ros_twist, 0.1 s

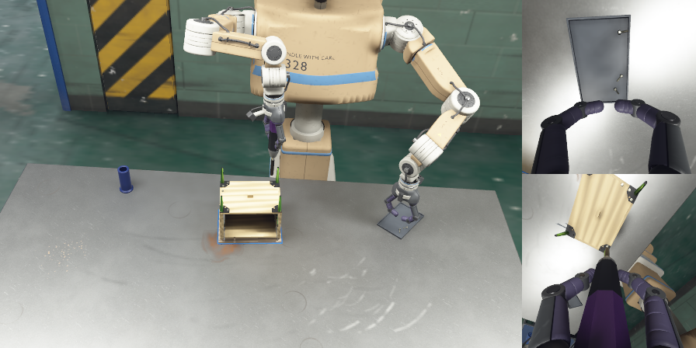R 327 -124 314, -3 4 -100, -87 -49 1, 26, tips 0 -26 146, 0 17 146. L 376 303 54, 0 0 -100, 65 76 0, 13, tips 0 15 130, 0 -14 131. Base. Camera 1726 -138 1416, -75 -1 -66, -4 100 3

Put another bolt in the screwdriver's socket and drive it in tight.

right_twist: {linear: {x: 0.002, y: -0.001, z: 0.019}, angular: {x: 0.00, y: 0.00, z: 0.00}}
right_gripper: {position: 0.011}
right_thumb: {thumb_x: 0.000, thumb_y: 0.000, thumb_z: 0.000}
right_index: {index_x: 0.000, index_y: 0.000, index_z: 0.000}
left_twist: {linear: {x: 0.000, y: 0.000, z: 0.000}, angular: {x: 0.00, y: 0.00, z: 0.00}}
left_gripper: {position: 0.013}
left_thumb: {thumb_x: 0.000, thumb_y: 0.000, thumb_z: 0.000}
left_index: {index_x: 0.000, index_y: 0.000, index_z: 0.000}
cmd_vel: {linear: {x: 0.000, y: 0.000}, angular: {z: 0.00}}
